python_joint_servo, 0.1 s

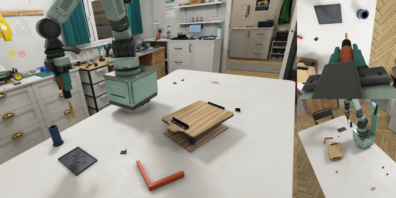R joints 55 20 -40 121 18 45 -20, 9 -417 285, 0 0 -100, -100 -6 0, 34. Camera 717 -763 517, -57 71 -41, 80 59 -8
arm.servo_j([0.961, 0.354, -0.694, 2.108, 0.320, 0.784, -0.347])
arm.gripper.move(0.034)

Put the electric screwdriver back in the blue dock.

arm.servo_j([1.096, 0.436, -0.691, 2.005, 0.370, 0.820, -0.437])
arm.gripper.move(0.000)
